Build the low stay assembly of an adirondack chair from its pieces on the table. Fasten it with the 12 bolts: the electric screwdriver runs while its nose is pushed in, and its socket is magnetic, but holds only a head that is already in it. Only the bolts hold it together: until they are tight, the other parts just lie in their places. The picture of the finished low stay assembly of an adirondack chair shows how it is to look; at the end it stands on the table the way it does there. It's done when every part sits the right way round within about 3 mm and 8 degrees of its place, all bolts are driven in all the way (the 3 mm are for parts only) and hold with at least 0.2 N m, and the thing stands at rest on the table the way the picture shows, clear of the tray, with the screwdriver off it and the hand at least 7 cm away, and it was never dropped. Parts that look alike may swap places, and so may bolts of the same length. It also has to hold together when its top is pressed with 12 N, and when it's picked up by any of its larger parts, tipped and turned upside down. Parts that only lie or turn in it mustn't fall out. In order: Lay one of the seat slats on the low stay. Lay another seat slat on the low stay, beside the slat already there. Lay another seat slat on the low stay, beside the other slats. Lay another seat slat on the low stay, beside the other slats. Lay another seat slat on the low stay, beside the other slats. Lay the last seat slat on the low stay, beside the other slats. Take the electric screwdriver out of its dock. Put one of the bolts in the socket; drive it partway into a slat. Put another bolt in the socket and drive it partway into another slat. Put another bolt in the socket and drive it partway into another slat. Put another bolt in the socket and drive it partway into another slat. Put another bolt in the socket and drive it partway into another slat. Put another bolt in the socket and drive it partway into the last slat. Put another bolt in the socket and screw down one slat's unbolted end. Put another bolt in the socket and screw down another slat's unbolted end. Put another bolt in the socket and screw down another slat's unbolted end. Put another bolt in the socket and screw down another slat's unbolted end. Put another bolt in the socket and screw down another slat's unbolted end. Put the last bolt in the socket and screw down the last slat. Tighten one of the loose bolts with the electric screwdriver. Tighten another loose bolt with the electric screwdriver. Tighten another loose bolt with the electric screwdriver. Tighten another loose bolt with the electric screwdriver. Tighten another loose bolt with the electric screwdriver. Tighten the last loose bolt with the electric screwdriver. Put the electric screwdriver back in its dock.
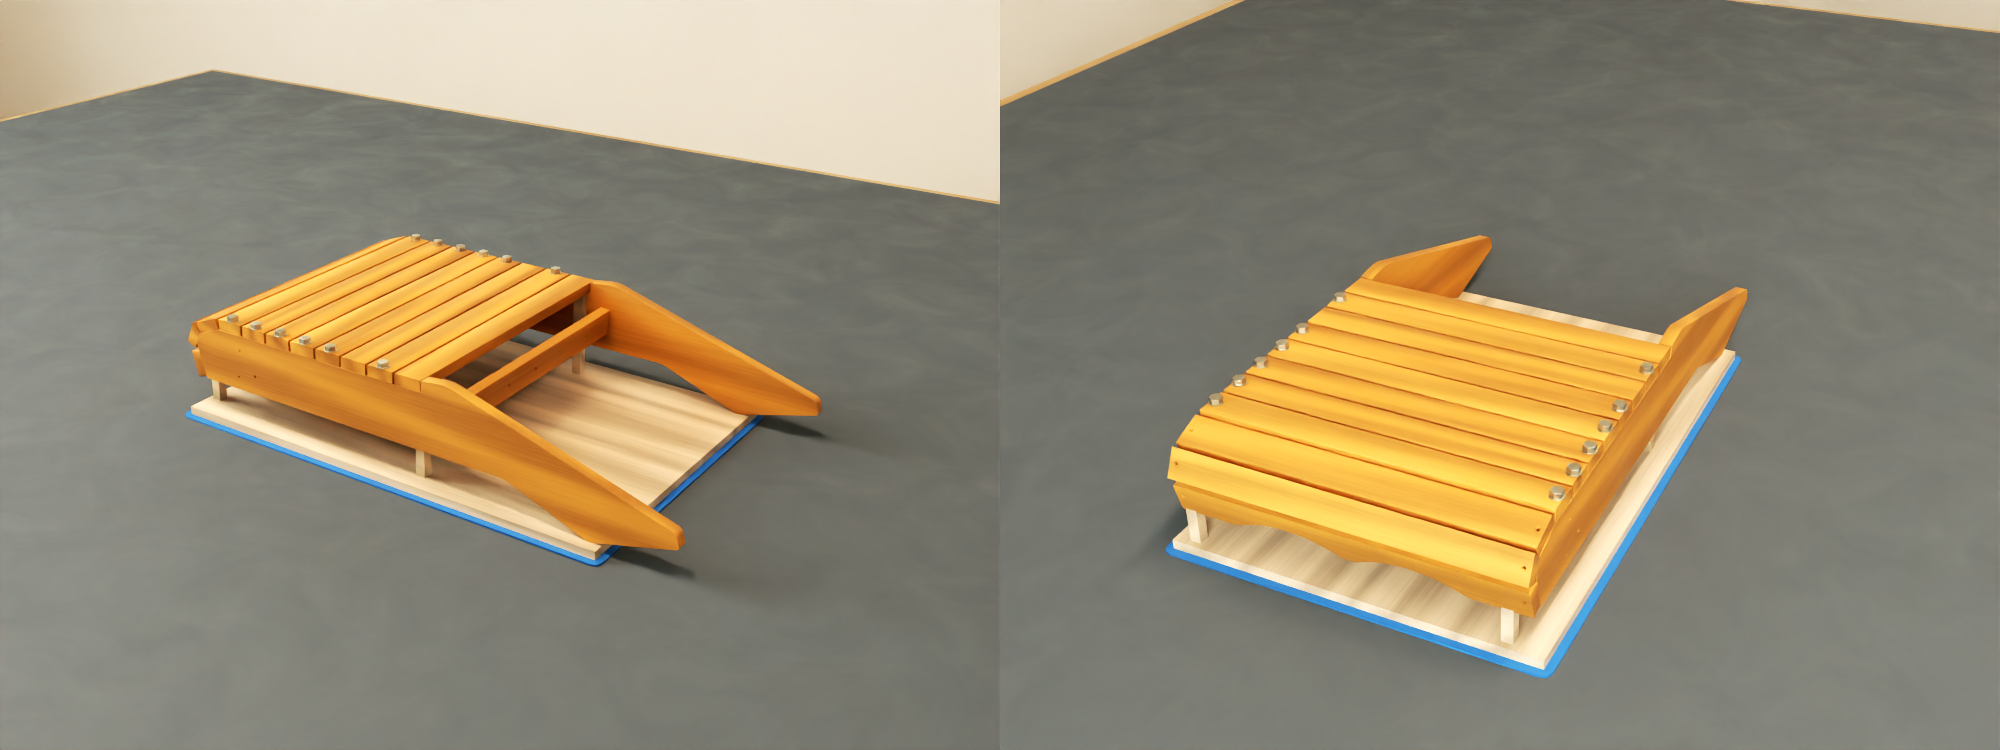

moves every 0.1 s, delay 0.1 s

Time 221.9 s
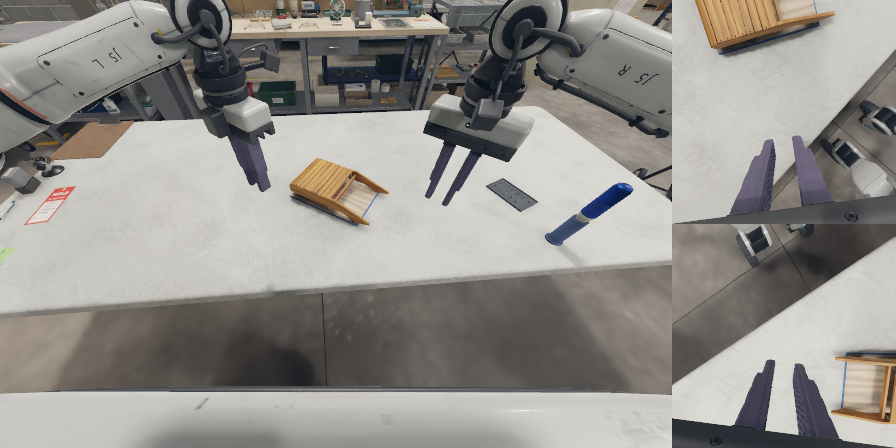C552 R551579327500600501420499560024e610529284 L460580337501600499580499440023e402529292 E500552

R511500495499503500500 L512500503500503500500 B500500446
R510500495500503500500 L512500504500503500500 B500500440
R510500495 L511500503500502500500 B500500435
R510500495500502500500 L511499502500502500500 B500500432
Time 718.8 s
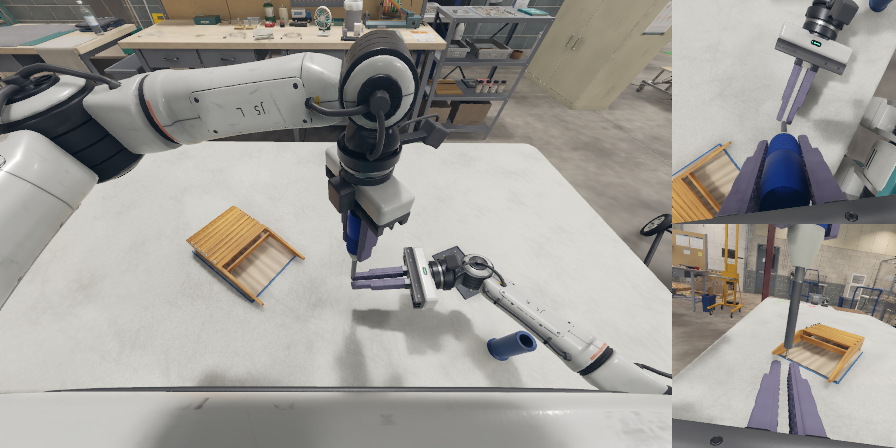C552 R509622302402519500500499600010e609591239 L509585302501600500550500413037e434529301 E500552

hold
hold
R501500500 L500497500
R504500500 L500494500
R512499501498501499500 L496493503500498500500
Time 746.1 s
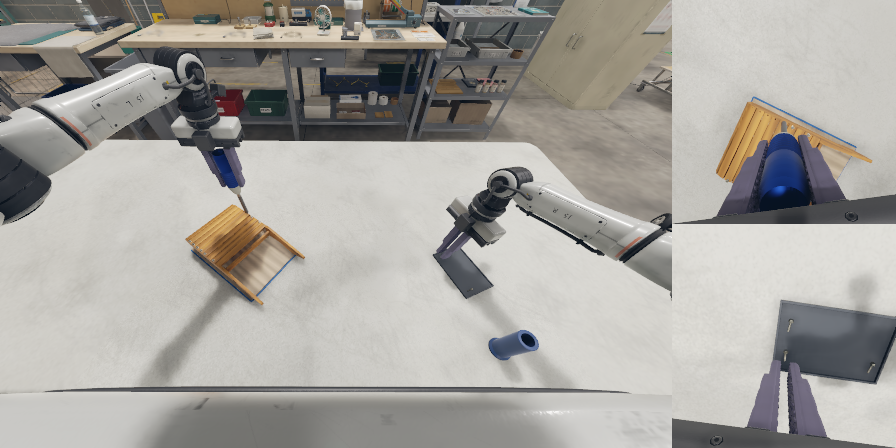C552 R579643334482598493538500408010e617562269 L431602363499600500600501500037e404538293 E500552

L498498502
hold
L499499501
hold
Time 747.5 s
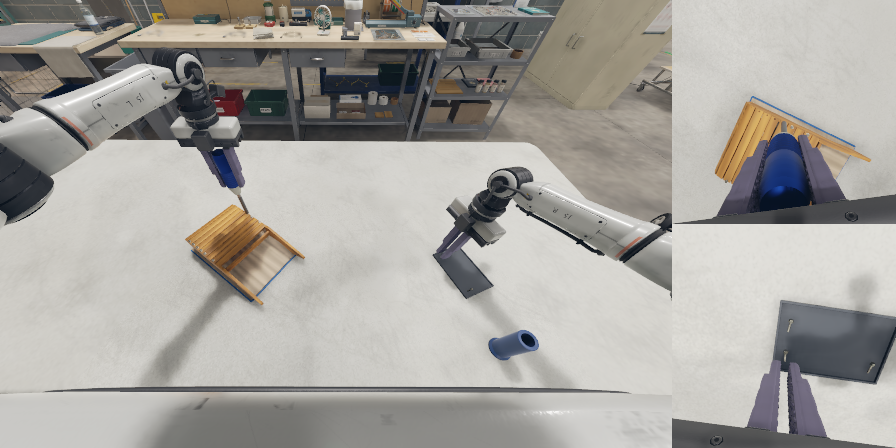C552 R579643334482598493538500408010e617562269 L430603363500600499600500500037e404538293 E500552

hold
hold
hold
hold
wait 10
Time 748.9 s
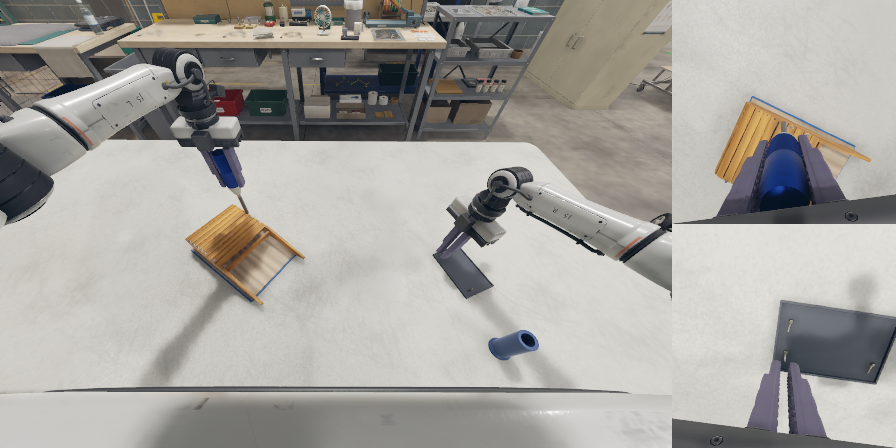C552 R579643334482598493538500408010e617562269 L430603363500600499600500500037e404538293 E500552

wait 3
L500501500
L500502500
L499504500
L499505500
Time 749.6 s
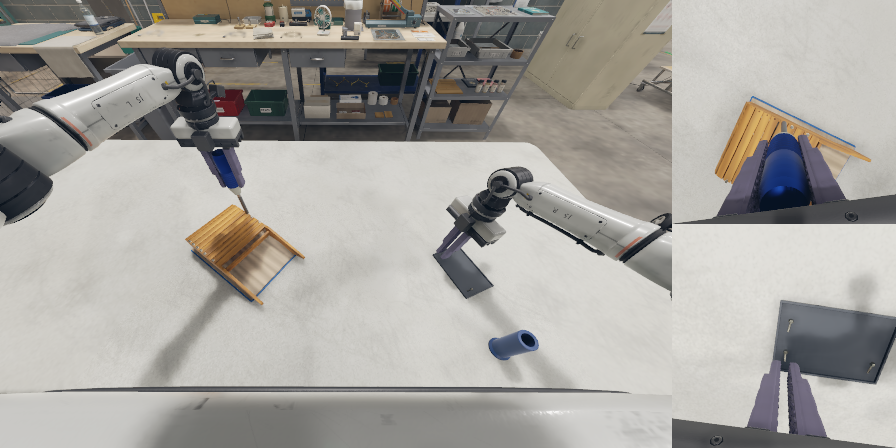C552 R579643334482598493538500408010e617562269 L430603363500600500600500500037e404538293 E500552

L500505500
hold
L500505501
hold
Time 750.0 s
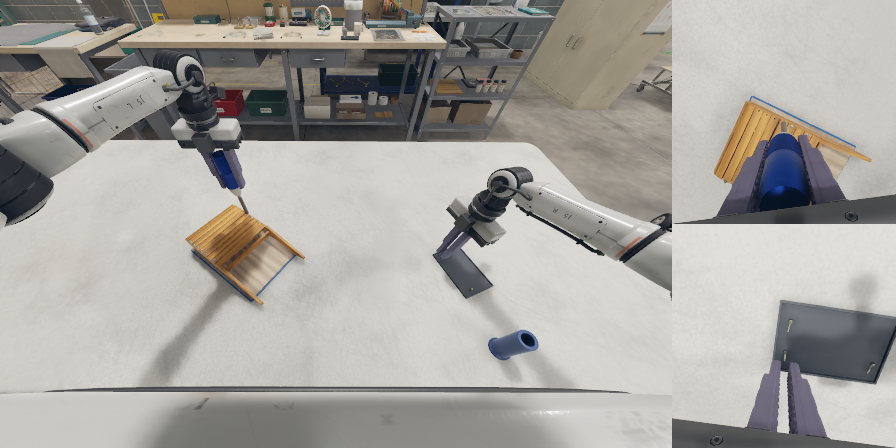C552 R579643334482598493538500408010e617562269 L430603363500600500600500500037e404539293 E500552

hold
hold
hold
hold
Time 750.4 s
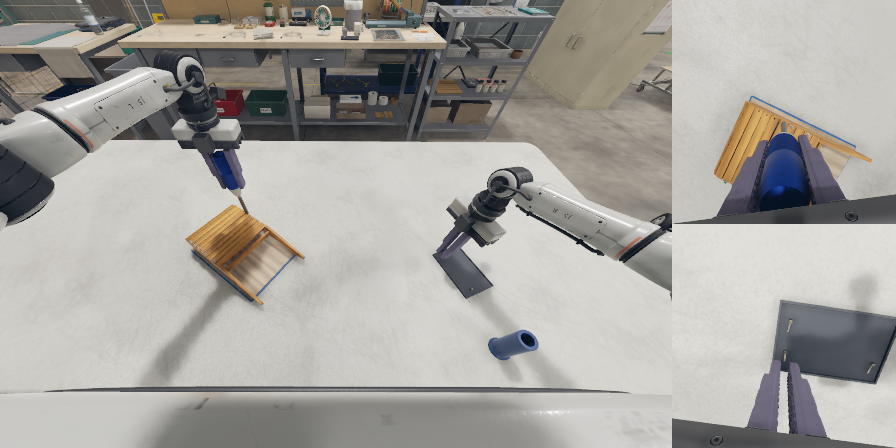C552 R579643334482598493538500408010e617562269 L430604363500600499600500500037e404539293 E500552

hold
L499504501
hold
hold
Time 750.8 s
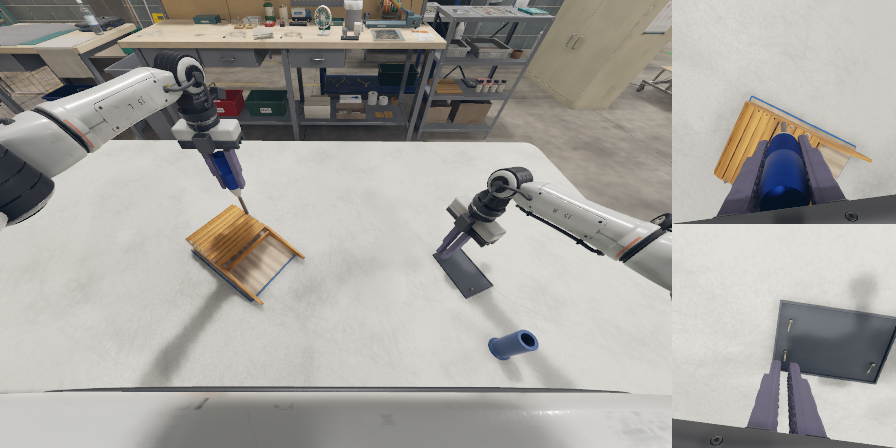C552 R579643334482598493538500408010e617562269 L430604363500600499600500500037e404539293 E500552

L500505501
hold
hold
hold
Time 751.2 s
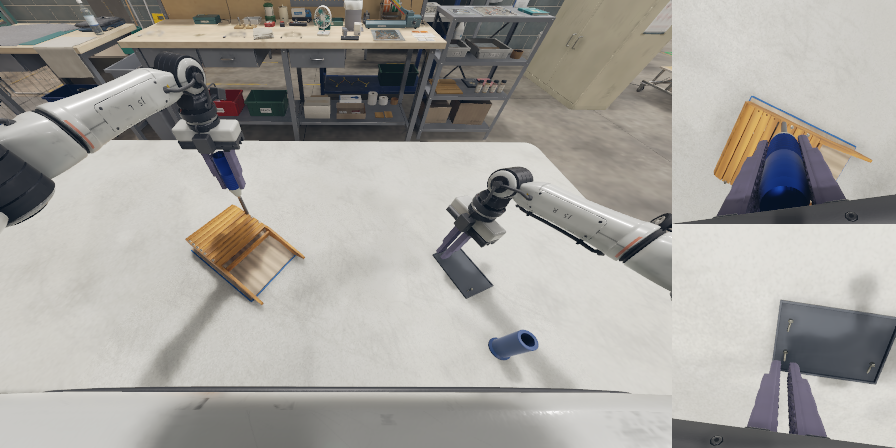C552 R579643334482598493538500408010e617562269 L430604363500600499600500500037e404539293 E500552

hold
hold
hold
hold
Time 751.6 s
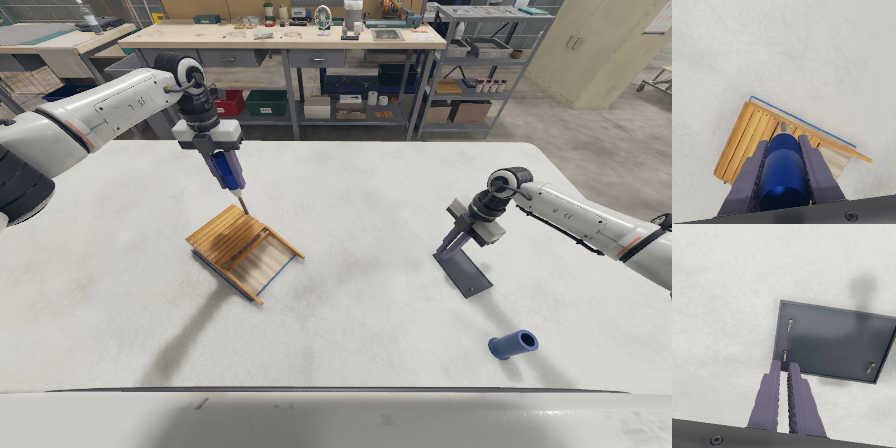C552 R579643334482598493538500408010e617562269 L430604363500600499600500500037e404539293 E500552

hold
L499504501
hold
L500505501
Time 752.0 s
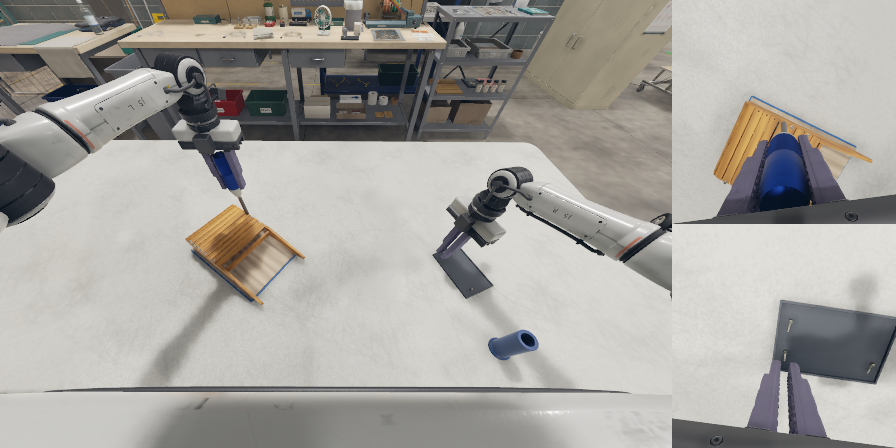C552 R579643334482598493538500408010e617562269 L430604363500600499600500500037e404539293 E500552

hold
L500504501
hold
hold
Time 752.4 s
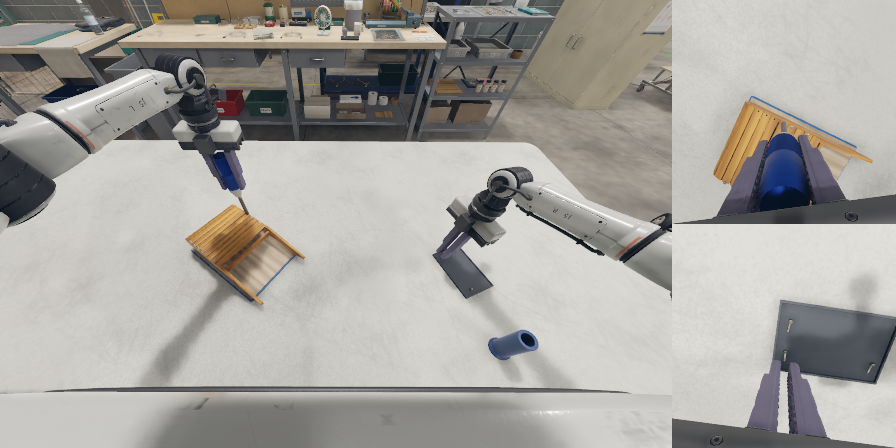C552 R579643334482598493538500408010e617562269 L430604363500600499600500500037e404539293 E500552

hold
L499504501
hold
hold
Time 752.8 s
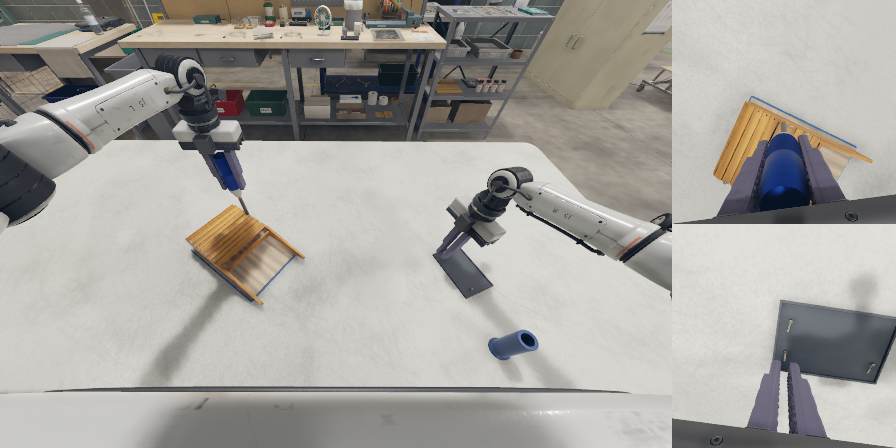C552 R579643334482598493538500408010e617562269 L430604363500600499600500500037e404539293 E500552

L500504501
hold
hold
hold
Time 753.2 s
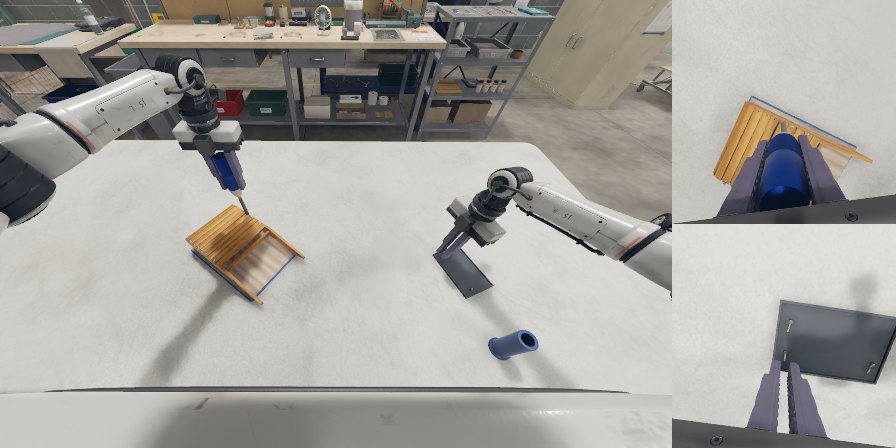C552 R579643334482598493538500408010e617562269 L430604363500600499600500500037e404539293 E500552

L499504501
hold
L500504501
hold
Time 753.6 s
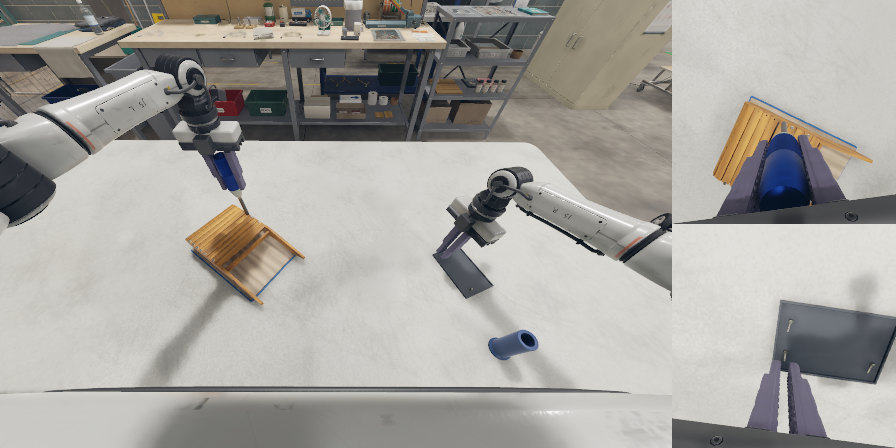C552 R579643334482598493538500408010e617562269 L430605363501600499600499500037e404539293 E500552

L500504501501501500500
hold
hold
hold
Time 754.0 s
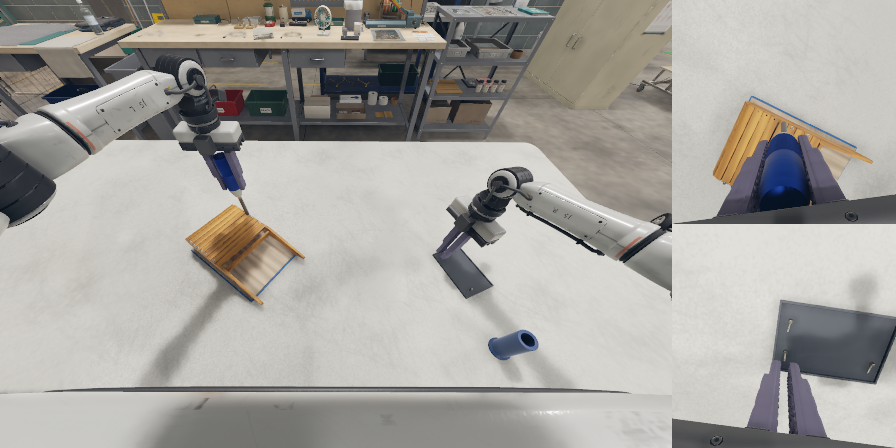C552 R579643334482598493538500408010e617562269 L430605363500600499600500500037e404539293 E500552

hold
Le498507498
hold
hold
hold
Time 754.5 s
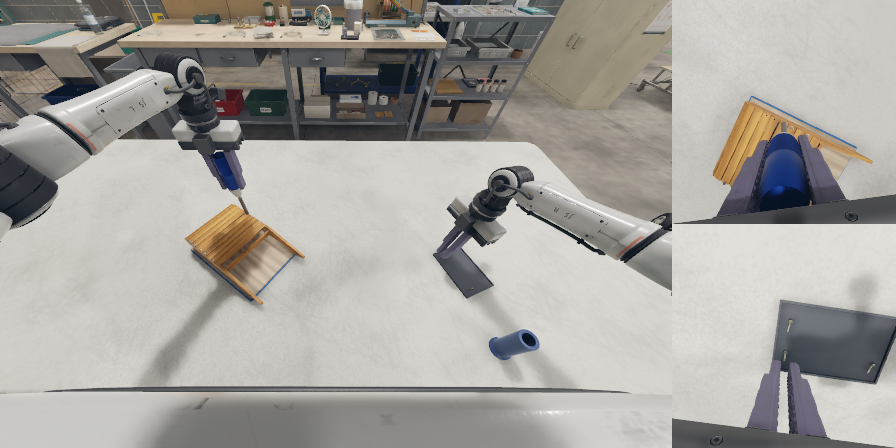C552 R579642334482598493538500408010e617562269 L430604363500600499600500500037e404540293 E500552

hold
hold
hold
hold
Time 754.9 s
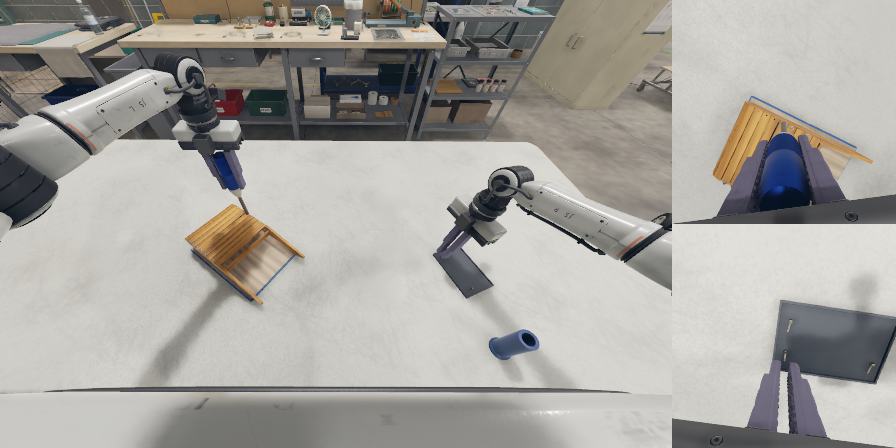C552 R579642334482598493538500408010e617562269 L430604363501600499600499500037e404540293 E500552

hold
hold
hold
hold
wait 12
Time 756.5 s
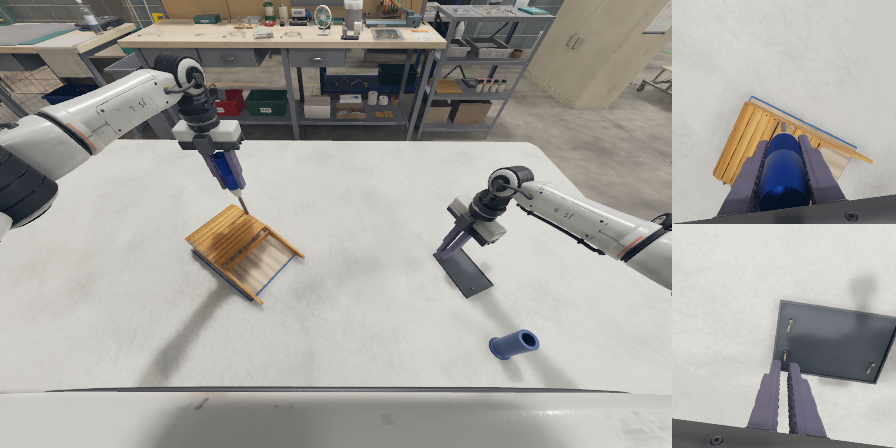C552 R579642334482598493538500408010e617562269 L430604363500600499600500500037e404540293 E500552

hold
hold
hold
hold
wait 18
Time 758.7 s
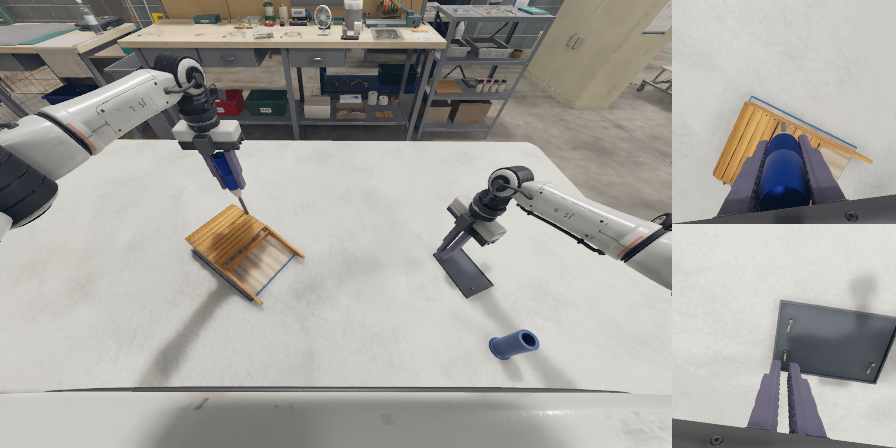C552 R579642334482598493538500408010e617562269 L430604363500600499600500500037e404540293 E500552

hold
hold
hold
hold
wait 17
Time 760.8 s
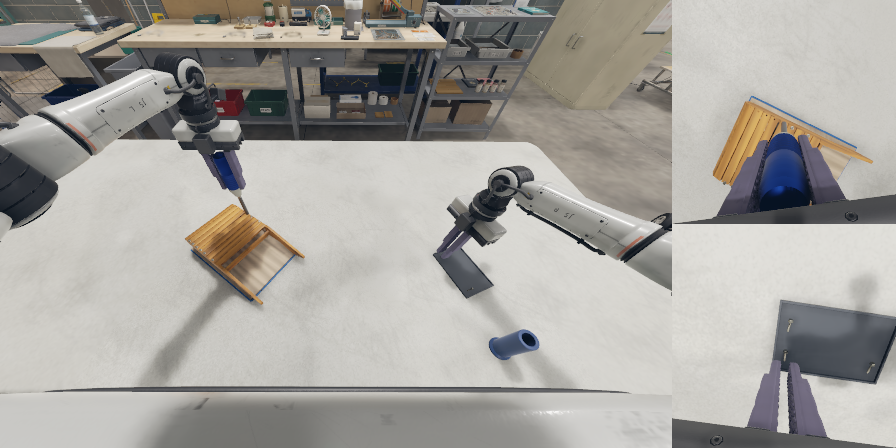C552 R579642334482598493538500408010e617562269 L430604363500600499600500500037e404540293 E500552

hold
hold
hold
hold
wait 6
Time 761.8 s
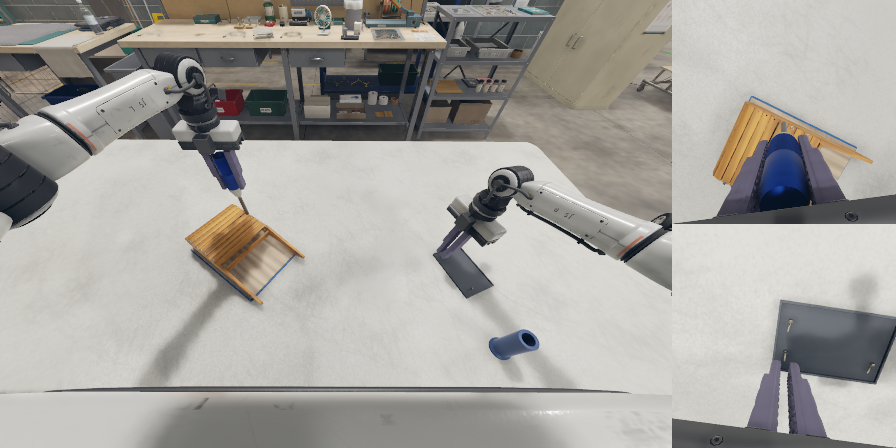C552 R579642334482598493538500408010e617562269 L430604363500600499600500500037e404540293 E500552

hold
hold
hold
hold
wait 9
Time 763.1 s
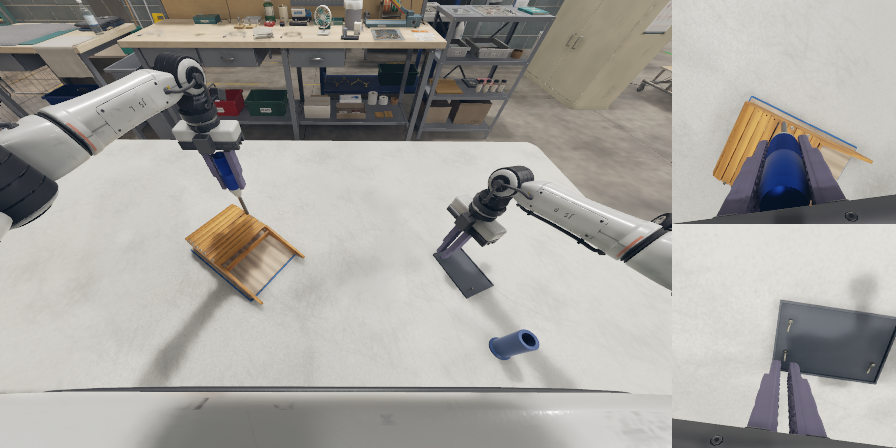C552 R579642334482598493538500408010e617562269 L430604363500600499600500500037e404540293 E500552

hold
hold
hold
hold
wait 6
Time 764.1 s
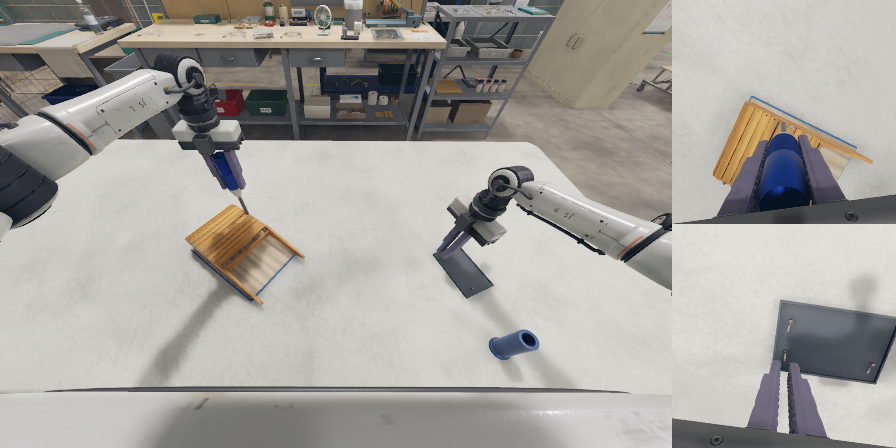C552 R579642334482598493538500408010e617562269 L430604363500600500600500500037e404540293 E500552

hold
hold
hold
hold
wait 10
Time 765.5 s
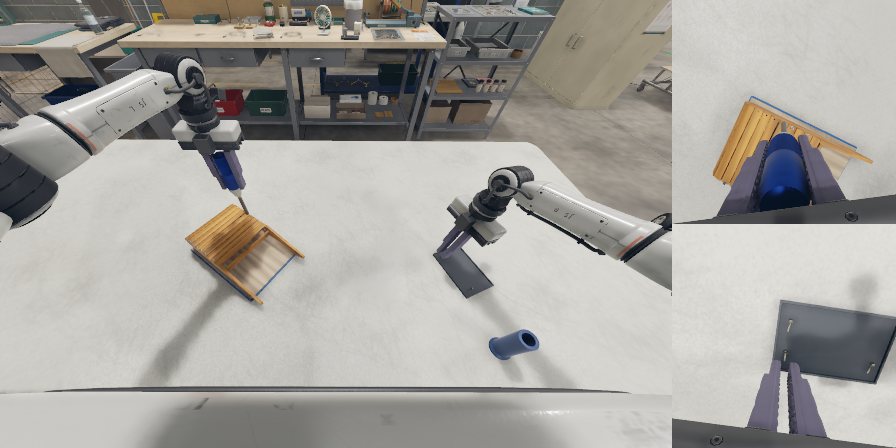C552 R579642334482598493538500408010e617562269 L430604363500600500600500500037e404540293 E500552

hold
hold
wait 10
R500501501499500500503
R501502501499499500500
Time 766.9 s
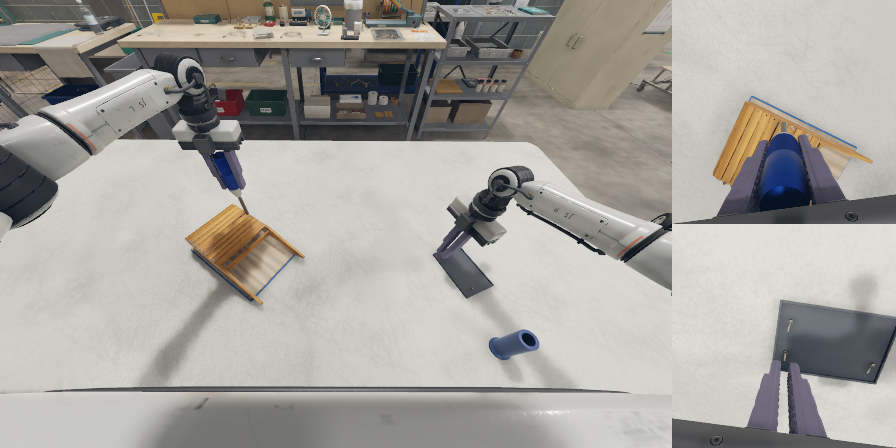C552 R579642334482598493538500408010e617562269 L430604363500600500600500500037e404540293 E500552

R503504502500498500500
R504505502500498500500
R503505501
R501505501
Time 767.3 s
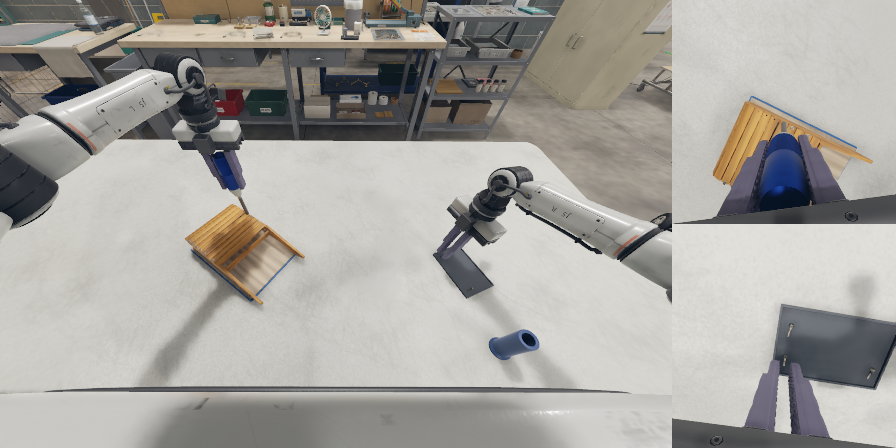C552 R580644335482598492540499408013e616562270 L430604363500600499600500500037e404540293 E500552

R501506501
R501505501
R500504500
R499503500
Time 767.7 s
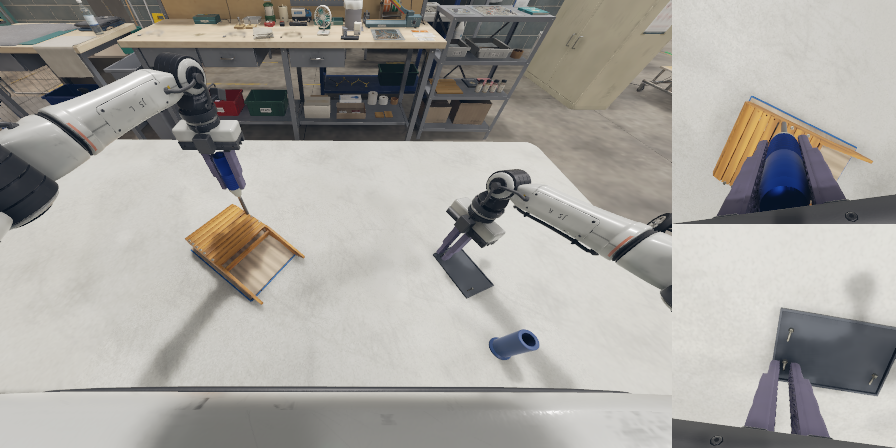C552 R580646335482598491540499409013e615563270 L430604363500600499600500500037e404540293 E500552

R500503500
hold
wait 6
R500502500500499500495
hold
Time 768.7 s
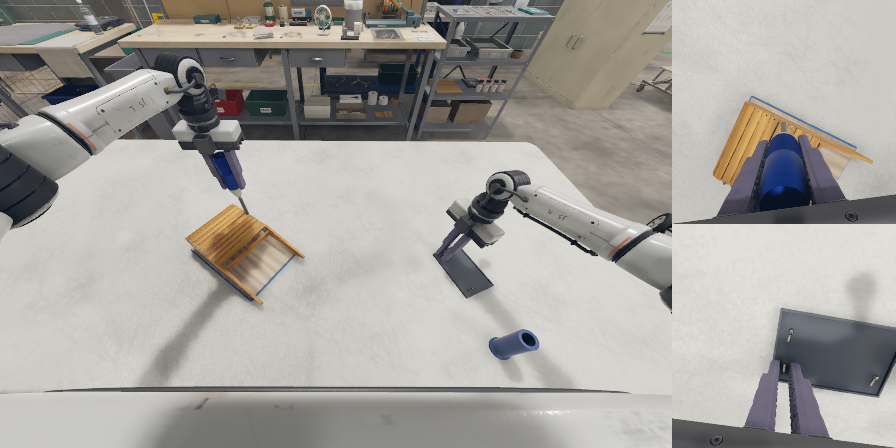C552 R580646335482598492540500409013e615563270 L430604363500600500600500500037e404540293 E500552

hold
hold
R500503499499500500497
R501503498
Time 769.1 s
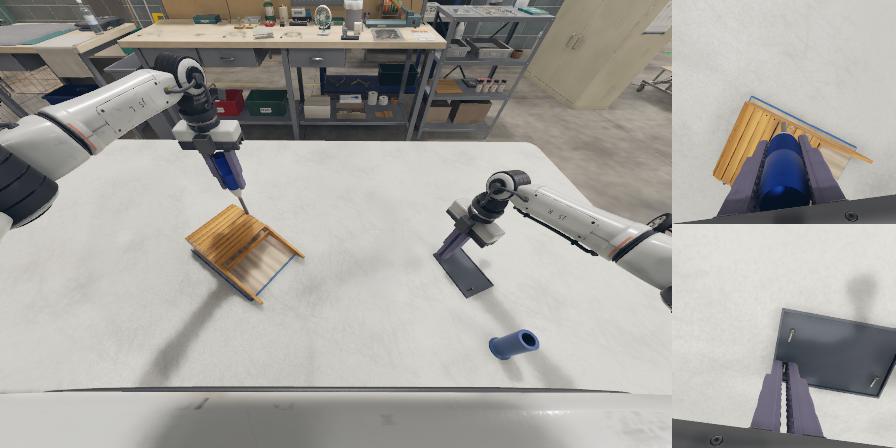C552 R580646335482598492541500409007e616563270 L430604363501600500600499500037e404540293 E500552

R502503498
R504503497
R505503497
R503503497499500499514
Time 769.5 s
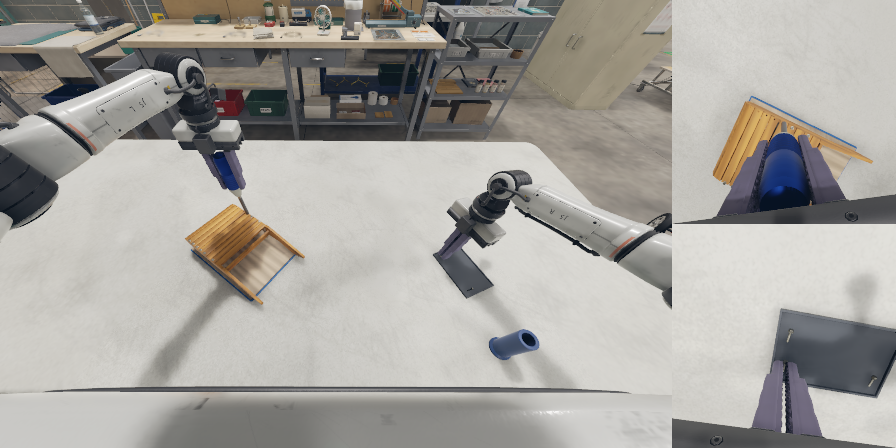C552 R581646335482598492541500409005e616563270 L430604363501600500600499500037e404540293 E500552

R502503498499500499506
R501503499
hold
R500503500
